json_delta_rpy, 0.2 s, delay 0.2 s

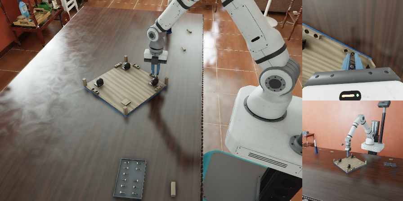R 585 -112 48, 1 0 -100, -97 -25 -1, 13. Base. Camera 208 808 776, 29 -67 -68, -92 -40 0

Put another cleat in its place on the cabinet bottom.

{"arm": {"position": {"x": 0.4, "y": 0.1, "z": 0.3}, "rotation": {"roll": -0.3, "pitch": 0.4, "yaw": 2.6}}}
